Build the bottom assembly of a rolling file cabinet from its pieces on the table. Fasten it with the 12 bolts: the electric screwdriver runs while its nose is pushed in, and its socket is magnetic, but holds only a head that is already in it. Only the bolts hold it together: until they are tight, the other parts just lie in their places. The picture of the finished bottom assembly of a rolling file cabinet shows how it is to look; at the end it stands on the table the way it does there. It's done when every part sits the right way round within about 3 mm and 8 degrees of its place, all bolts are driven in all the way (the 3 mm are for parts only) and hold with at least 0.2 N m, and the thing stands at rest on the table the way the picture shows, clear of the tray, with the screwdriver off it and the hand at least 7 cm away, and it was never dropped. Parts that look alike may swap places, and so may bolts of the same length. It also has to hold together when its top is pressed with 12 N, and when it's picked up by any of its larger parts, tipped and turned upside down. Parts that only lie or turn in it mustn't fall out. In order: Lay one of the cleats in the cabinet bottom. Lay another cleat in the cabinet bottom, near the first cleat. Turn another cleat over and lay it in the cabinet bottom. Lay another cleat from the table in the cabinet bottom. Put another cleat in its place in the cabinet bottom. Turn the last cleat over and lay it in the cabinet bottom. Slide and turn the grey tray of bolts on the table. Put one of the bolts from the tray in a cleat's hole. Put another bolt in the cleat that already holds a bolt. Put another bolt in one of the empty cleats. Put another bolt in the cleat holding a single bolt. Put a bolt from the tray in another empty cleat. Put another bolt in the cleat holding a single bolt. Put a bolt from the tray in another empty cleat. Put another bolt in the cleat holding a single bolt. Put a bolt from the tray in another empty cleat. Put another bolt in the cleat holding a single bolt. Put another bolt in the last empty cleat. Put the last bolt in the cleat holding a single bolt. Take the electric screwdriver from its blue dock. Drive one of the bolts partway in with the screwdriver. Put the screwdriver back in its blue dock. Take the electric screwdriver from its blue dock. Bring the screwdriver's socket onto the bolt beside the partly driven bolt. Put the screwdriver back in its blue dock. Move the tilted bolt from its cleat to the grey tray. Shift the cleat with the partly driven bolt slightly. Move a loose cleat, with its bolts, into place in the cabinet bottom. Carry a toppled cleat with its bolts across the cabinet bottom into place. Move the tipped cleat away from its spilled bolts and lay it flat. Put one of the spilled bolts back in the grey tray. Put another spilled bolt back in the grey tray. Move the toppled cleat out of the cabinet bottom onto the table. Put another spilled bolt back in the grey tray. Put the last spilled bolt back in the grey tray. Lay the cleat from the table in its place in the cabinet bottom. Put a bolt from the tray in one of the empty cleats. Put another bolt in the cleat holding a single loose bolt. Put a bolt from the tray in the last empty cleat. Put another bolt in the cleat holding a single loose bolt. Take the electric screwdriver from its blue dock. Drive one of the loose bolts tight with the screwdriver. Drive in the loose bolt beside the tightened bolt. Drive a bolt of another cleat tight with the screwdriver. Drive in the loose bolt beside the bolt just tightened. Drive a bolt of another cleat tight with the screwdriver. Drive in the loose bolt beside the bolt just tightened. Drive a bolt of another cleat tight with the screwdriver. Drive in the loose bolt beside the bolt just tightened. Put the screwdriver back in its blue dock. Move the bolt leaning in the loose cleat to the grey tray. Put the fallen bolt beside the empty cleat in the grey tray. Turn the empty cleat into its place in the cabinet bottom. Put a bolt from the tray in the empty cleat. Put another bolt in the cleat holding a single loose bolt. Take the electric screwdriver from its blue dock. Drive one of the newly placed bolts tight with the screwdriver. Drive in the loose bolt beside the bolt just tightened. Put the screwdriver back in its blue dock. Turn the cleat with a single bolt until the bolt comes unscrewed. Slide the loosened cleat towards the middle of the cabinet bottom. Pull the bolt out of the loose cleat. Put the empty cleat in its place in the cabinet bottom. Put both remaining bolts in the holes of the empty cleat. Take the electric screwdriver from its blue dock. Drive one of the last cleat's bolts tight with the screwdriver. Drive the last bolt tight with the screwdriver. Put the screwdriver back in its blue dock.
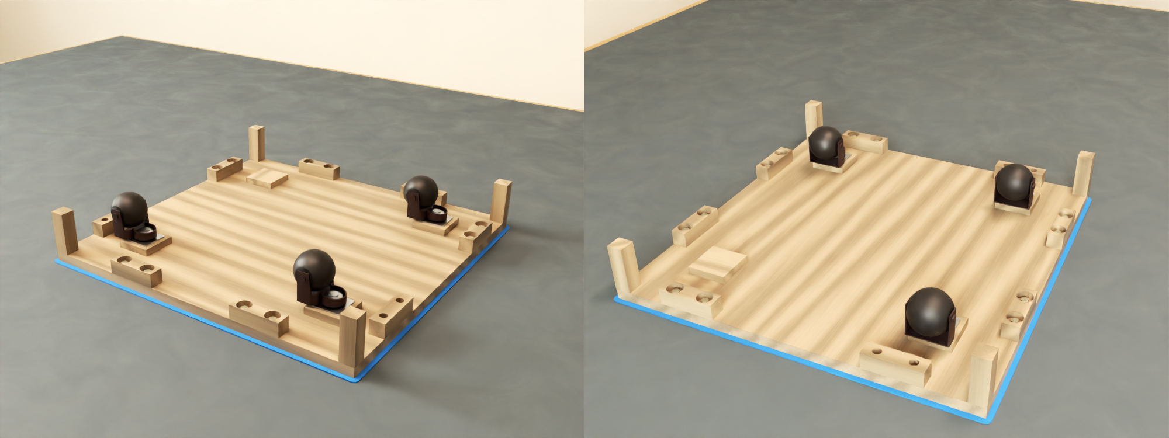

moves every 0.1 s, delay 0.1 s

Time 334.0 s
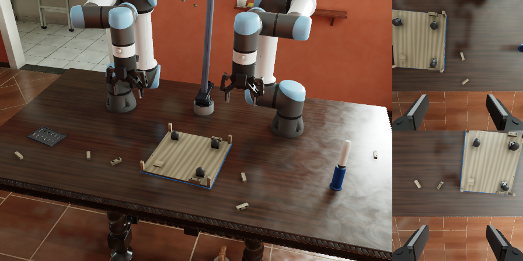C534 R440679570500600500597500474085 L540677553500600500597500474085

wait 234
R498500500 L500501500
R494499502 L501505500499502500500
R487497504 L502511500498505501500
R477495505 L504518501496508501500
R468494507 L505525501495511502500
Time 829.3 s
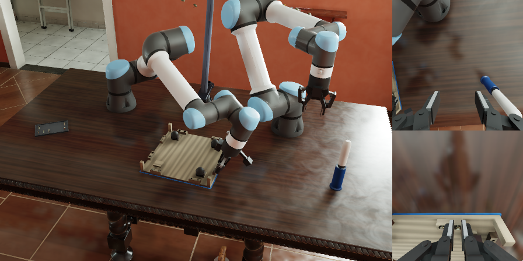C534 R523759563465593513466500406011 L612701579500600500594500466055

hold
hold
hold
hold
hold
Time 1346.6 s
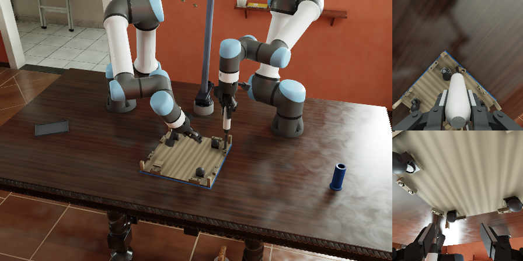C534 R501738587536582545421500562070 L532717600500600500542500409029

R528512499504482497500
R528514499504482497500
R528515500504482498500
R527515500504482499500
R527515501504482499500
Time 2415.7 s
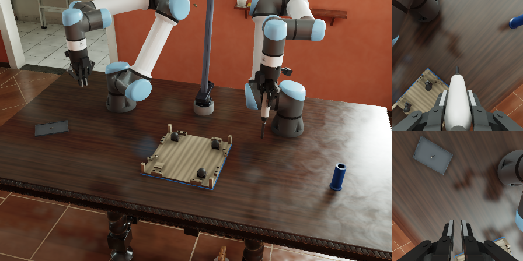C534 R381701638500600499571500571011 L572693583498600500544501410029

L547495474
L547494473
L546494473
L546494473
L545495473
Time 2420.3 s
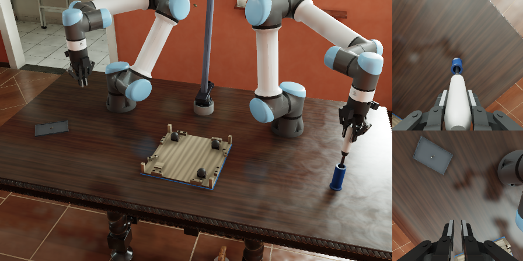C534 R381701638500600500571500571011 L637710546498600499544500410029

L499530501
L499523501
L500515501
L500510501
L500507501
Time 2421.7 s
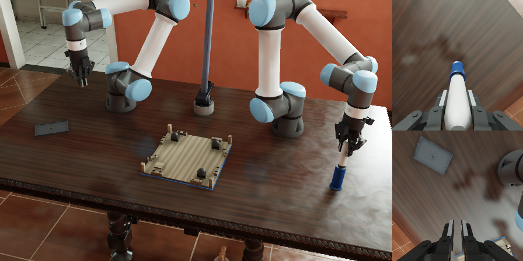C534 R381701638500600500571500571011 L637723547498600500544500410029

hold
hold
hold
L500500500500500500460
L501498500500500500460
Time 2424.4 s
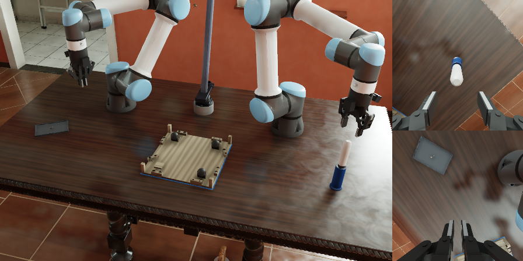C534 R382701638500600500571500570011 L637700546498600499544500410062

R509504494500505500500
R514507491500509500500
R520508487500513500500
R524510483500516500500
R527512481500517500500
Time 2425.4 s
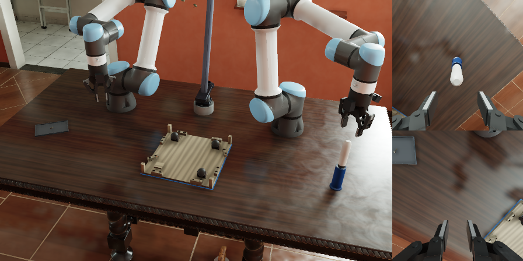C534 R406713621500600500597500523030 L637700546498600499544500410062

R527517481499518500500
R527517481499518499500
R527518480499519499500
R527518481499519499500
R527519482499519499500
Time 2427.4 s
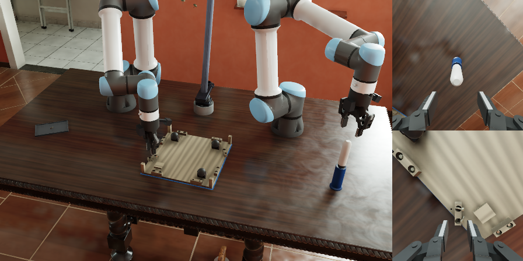C534 R456753587500600499552500415030 L637700546498600499544500410062

hold
hold
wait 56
R500500500500498500500
R501500500500495500488
R501500501500491500500
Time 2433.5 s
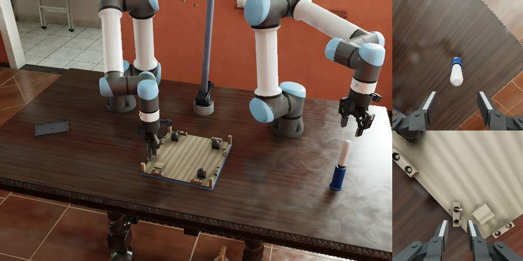C534 R456753587500600499554499416030 L637700546498600499544500410062

R501500501500488500500
R501500501500485500500
R501500501500482500500
R501500501500481500500
R502500500500481500500
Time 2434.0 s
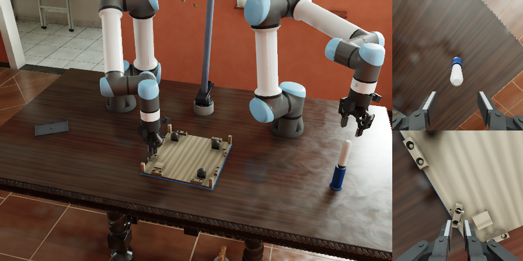C534 R456753587500600499575499434018 L637700546498600499544500410062

R502501500500482500500
R502501501501482500500
R501501502500481500500
R501500501500481500500
R502500501500482500500
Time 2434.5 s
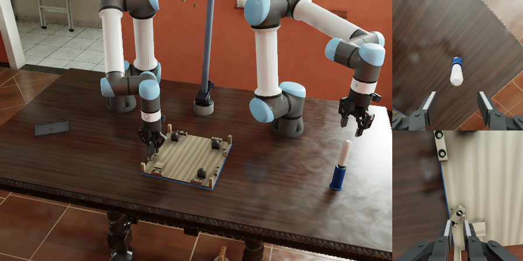C534 R457753588500600499593500464018 L637700546498600499544500410062

R502500501500482500500
R501500501500482500500
R501500500500482500500
R502501500500481500500
R502501501500481500500
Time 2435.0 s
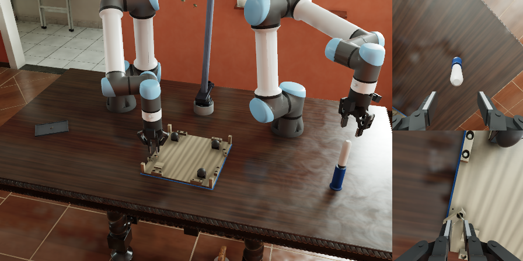C534 R458753588500600499600500498018 L637700546498600499544500410062

R501500501500482500500
R501500501500482500500
R502500501500482500500
R502501501500482500500
R502502501500483500500
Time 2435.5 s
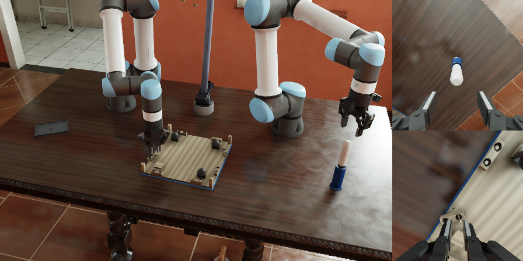C534 R459753589500600499595500532018 L637700546498600499544500410062

R501503501500485500500
R501503501500488500500
R500502500500492500500
R500502500500496500500
R500502500500498500500
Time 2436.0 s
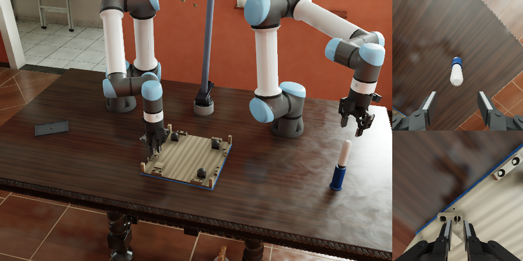C534 R460755589500600500585500553018 L637700546498600499544500410062

hold
hold
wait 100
R500500500500500500494
R499501500
hold
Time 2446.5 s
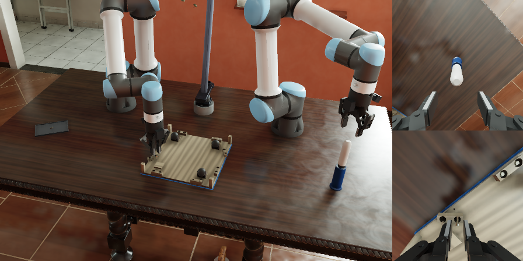C534 R460755589500600500584500554012 L637700546498600499544500410062

R500502500
hold
hold
hold
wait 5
R500502500
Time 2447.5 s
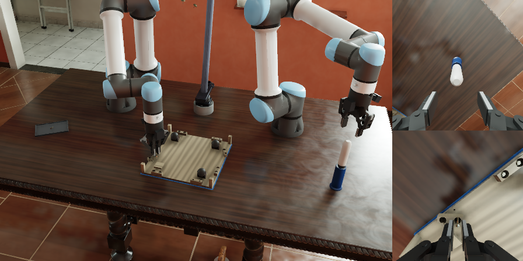C534 R459756589500600500584500554012 L637700546498600499544500410062

R500504500
R500505500
R500505500
R500505500
R500504500
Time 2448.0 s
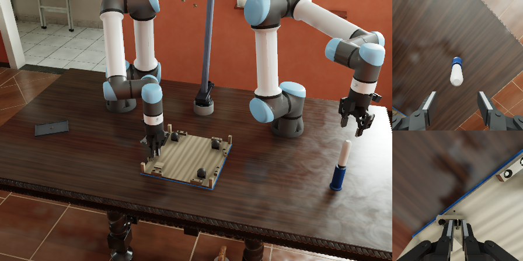C534 R459758589500600500584500553012 L637700546498600499544500410062

R500502500
R500500500
hold
hold
hold
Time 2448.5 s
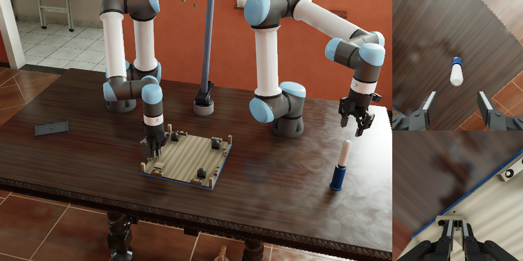C534 R459758589500600500584500554012 L637700546498600499544500410062

hold
hold
hold
hold
hold
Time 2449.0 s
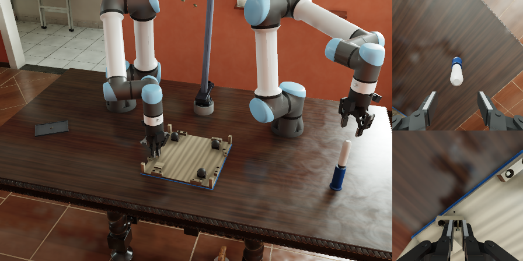C534 R459758589500600500584500553012 L637700546498600499544500410062

hold
hold
hold
hold
hold
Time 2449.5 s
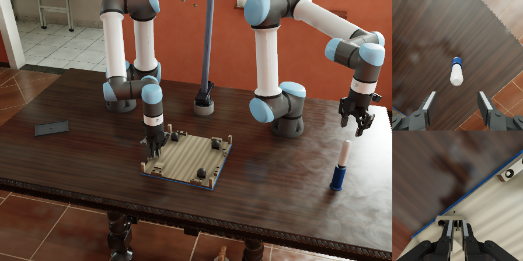C534 R459758589500600500584500553012 L637700546498600499544500410062

hold
hold
hold
hold
hold
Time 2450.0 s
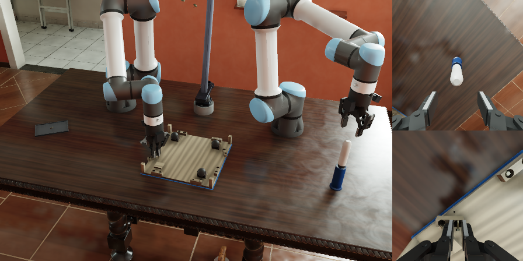C534 R459758589500600500584500553012 L637700546498600499544500410062

hold
hold
hold
hold
hold
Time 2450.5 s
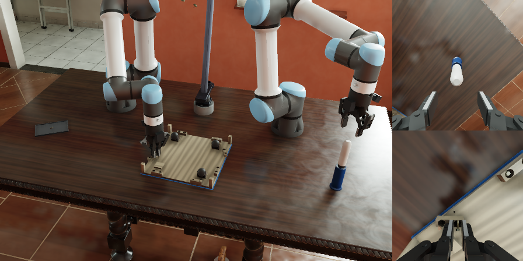C534 R459758589500600500584500553012 L637700546498600499544500410062

hold
hold
hold
hold
hold
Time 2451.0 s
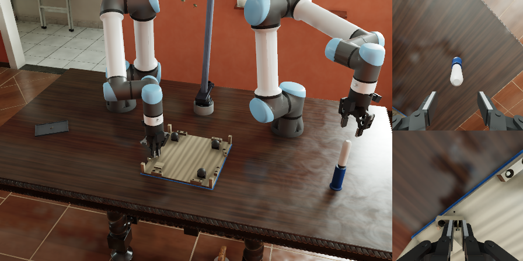C534 R459758589500600500584500553012 L637700546498600499544500410062

hold
hold
hold
hold
hold
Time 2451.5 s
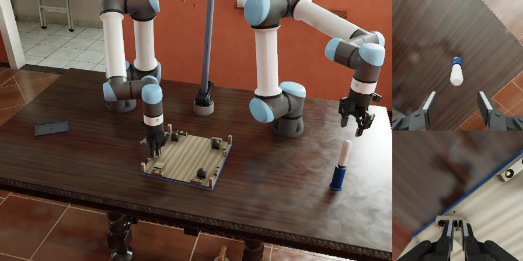C534 R459758589500600500584500554012 L637700546498600499544500410062

hold
hold
hold
hold
hold
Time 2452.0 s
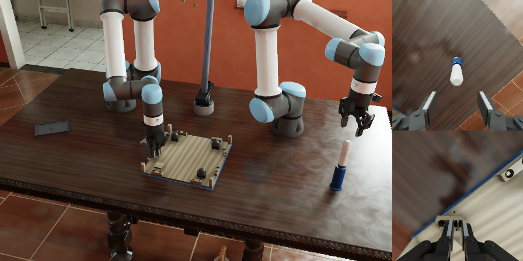C534 R459758589500600500584500553012 L637700546498600499544500410062

hold
hold
hold
hold
hold
hold
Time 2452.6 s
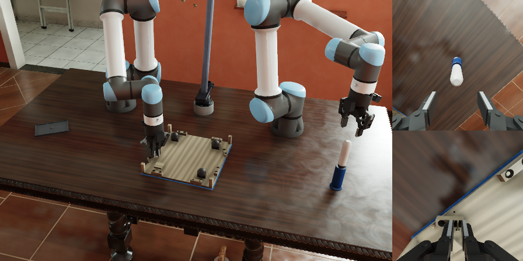C534 R459758589500600500584500553012 L637700546498600499544500410062

hold
hold
hold
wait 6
R500499500500500500488
hold
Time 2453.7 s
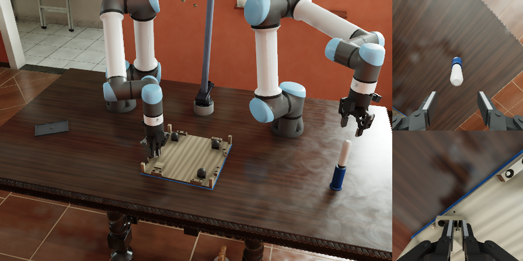C534 R459758589500600500584500553012 L637700546498600499544500410062

hold
hold
hold
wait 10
R500499500
R501497500
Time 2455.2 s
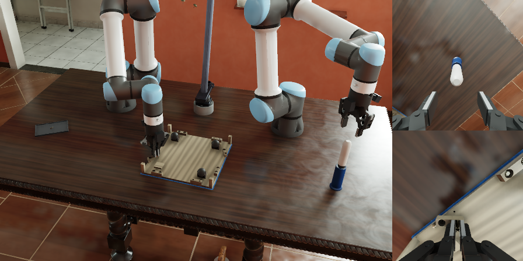C534 R459758589500600500584500553006 L637700546498600499544500410062

R501495499
R501493499
R500492500
R500493500
R500496499
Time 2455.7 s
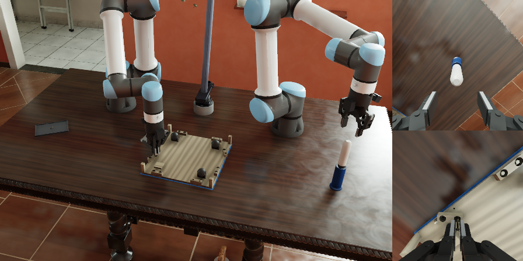C534 R460755589500600499584500554006 L637700546498600499544500410062

hold
hold
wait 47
R500499500
R500496500
R498493501
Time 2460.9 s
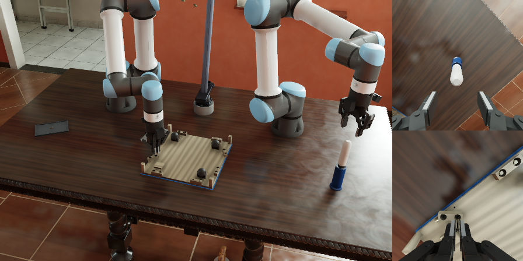C534 R460754588500600500584500553006 L637700546498600499544500410062

R492491504500501500500
R484490508501502501500
R474489512502504501500
R466489516503505501500
R458491520503506502500
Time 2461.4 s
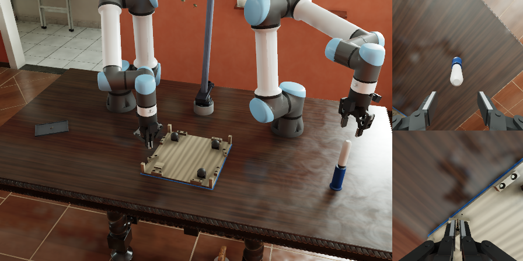C534 R449748594500600501587500549006 L637700546498600499544500410062

R453492522503506503500
R451494523504506502500
R452495524504507502500
R451497525504507502500
R450499525504506503500
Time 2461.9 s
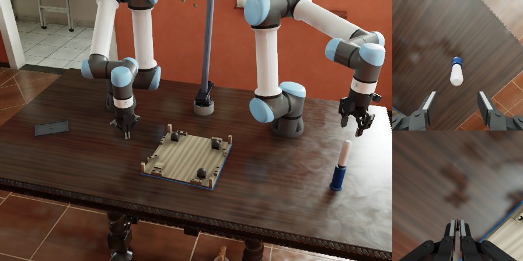C534 R423745606498600507592499538006 L637700546498600499544500410062

R450501523504506503500
R450503523504507502500
R452504523504507502500
R453505524504507502500
R452505524504506502500
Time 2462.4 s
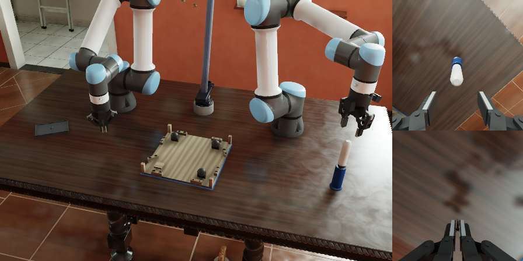C534 R397747619497599513596499526006 L637700546498600499544500410062

R452507524504506502500
R452509524504507502500
R452510524504507502500
R452511523504506502500
R451512523504506502500
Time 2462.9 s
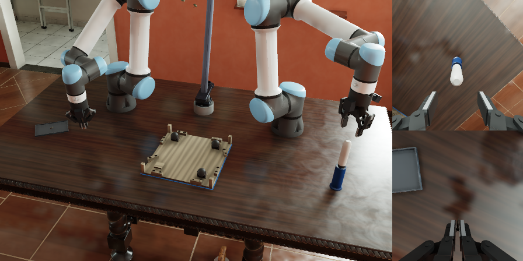C534 R371751632498598520599499515006 L637700546498600499544500410062

R451514523504506502500
R454515521504506502500
R459513519504506502500
R466510516503505501500
R476506511502503501500
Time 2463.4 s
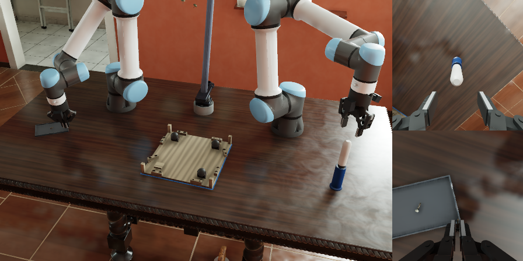C534 R349758644500596526600499503006 L637700546498600499544500410062

R485503506
R493501502
hold
hold
hold
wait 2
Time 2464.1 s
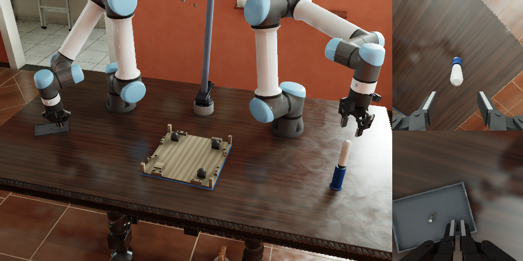C534 R345759645499596527600500502006 L637700546498600499544500410062

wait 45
R500501500
R500503500
R500504500
R500505500
R500505500
R500505500
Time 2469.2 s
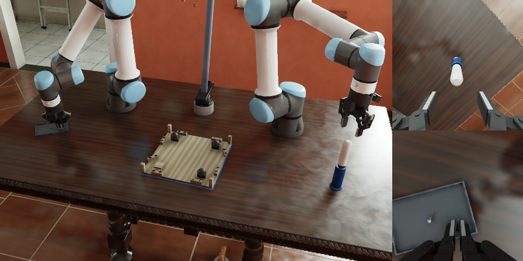C534 R345761645499596527600500502006 L637700546498600499544500410062

R500505500
R501505501
R501504501
R500500500
hold
hold
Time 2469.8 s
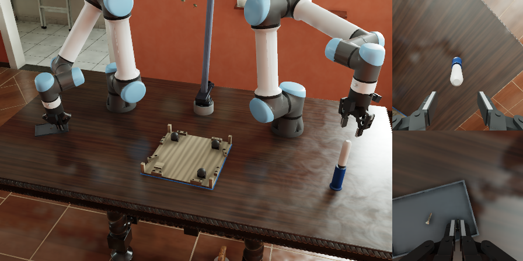C534 R345762645499596527600500502006 L637700546498600499544500410062

hold
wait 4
R500500500500500500515
R501500500500500500507
hold
R500500500
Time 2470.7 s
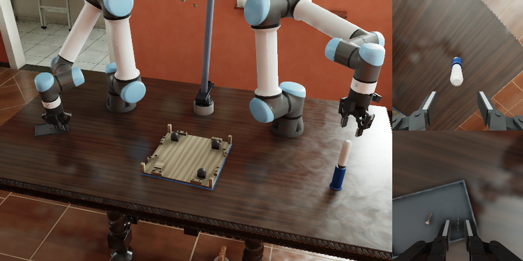C534 R345762645499596527600500502012 L637700546498600499544500410062

hold
hold
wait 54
R500497500
R502494500500501500500
R507489497500502500500
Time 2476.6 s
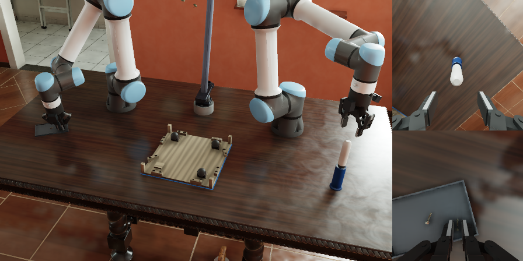C534 R345762645499596527600500502013 L637700546498600499544500410062

R513485492499504500500
R522481486498506500500
R530480482498508500513
R537482478497510500500
R542486476497512499500
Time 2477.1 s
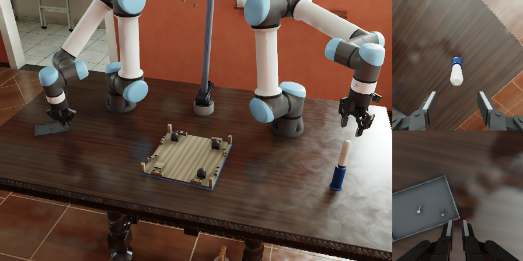C534 R356753639501597524600501492027 L637700546498600499544500410062

R545490474497513499500
R546493472496513500500
R546495472496513500500
R546496473496512500500
R548497474496512500500
